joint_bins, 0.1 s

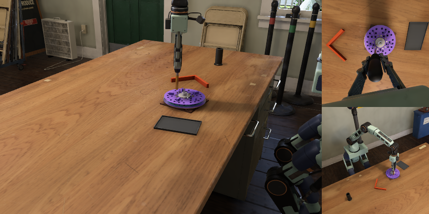R joints -25 44 -2 71 1 65 -2, 588 247 160, 1 0 -100, -42 91 0, 32. Torso joints 306. Base. Camera 110 1312 509, 42 -81 -42, -89 -46 1

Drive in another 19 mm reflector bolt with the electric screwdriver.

128 128 128 128 128 128 128 0 128 128 128 128
